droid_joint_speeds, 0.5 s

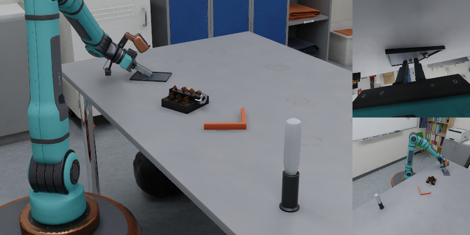R joints -18 2 128 -73 53 118, 667 19 19, 52 -63 -58, 77 64 0, 16. Base. Camera -1161 -1178 764, 79 47 -40, 49 -87 -3

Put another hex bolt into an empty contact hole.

[0.00, 0.00, 0.00, -0.02, 0.01, 0.02, 0.88, 0.000, 0.000, 0.000]
